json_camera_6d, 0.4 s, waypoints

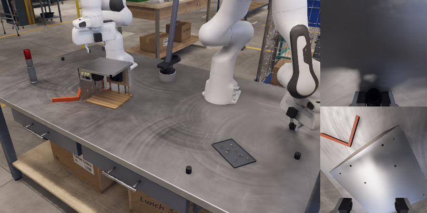R -299 -271 1297, 0 88 48, 86 -24 44, 60. L 564 81 1163, -16 89 43, 29 46 -84, 19. Camera 1408, 0 -88 -48
{"right": {"position": [-0.299, -0.271, 1.297], "rotation": [-0.505, -0.412, 0.758, 0.863, -0.242, 0.443], "gripper": 0.060}, "left": {"position": [0.564, 0.081, 1.163], "rotation": [0.942, 0.010, 0.336, 0.294, 0.460, -0.838], "gripper": 0.019}}

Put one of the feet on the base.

{"right": {"position": [-0.299, -0.271, 1.297], "rotation": [-0.505, -0.413, 0.758, 0.863, -0.242, 0.443], "gripper": 0.060}, "left": {"position": [0.564, 0.072, 1.158], "rotation": [0.942, 0.010, 0.336, 0.294, 0.460, -0.838], "gripper": 0.000}}
